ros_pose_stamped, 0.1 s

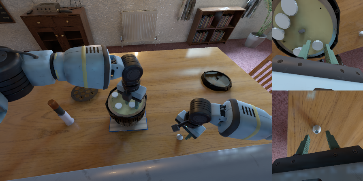R 337 -266 57, 0 0 -100, 87 49 0, 48. L 452 -28 183, 0 0 -100, -59 -81 0, 42. Base. Camera 146 -9 629, 65 -8 -75, -12 -99 0
right_pose: {position: {x: 0.3367, y: -0.2665, z: 0.0566}, orientation: {x: 0.503, y: 0.864, z: -0.001, w: 0.000}}
right_gripper: {position: 0.0476}
left_pose: {position: {x: 0.4522, y: -0.0284, z: 0.1825}, orientation: {x: 0.950, y: -0.311, z: -0.001, w: 0.001}}
left_gripper: {position: 0.0416}
base: {forward: 0.0000, left: 0.0000, turn_left: 0.000}

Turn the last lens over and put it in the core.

right_pose: {position: {x: 0.3344, y: -0.2672, z: 0.0454}, orientation: {x: 0.503, y: 0.864, z: -0.001, w: 0.000}}
left_pose: {position: {x: 0.4522, y: -0.0284, z: 0.1875}, orientation: {x: 0.950, y: -0.311, z: -0.001, w: 0.001}}
base: {forward: 0.0001, left: -0.0001, turn_left: 0.000}
